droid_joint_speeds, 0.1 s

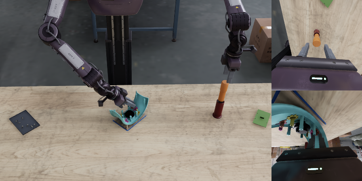R joints 50 19 -94 67 -37 14 23, 401 84 57, -18 69 -70, -96 -27 -2, 13. L joints 114 76 -130 81 -74 8 4, 436 533 264, 0 -1 -100, 100 0 0, 53. Torso joints 860. Base. Camera 1567 87 1176, -75 1 -66, 1 100 0

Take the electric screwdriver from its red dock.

[0.10, 0.17, 0.10, 0.37, -0.12, -0.13, 0.15, 0.88, -0.30, -0.08, -0.02, -0.06, 0.32, 0.03, 0.07, 0.52, 0.000, 0.000, 0.000, 0.00]
